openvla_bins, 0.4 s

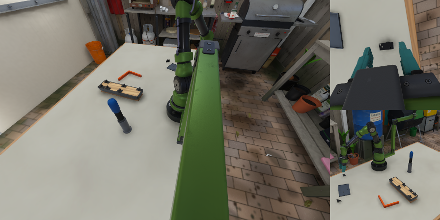R 258 -323 832, 7 45 89, 95 25 -20, 55. Camera 540, 0 -62 -78

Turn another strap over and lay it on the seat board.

129 131 130 129 128 129 148
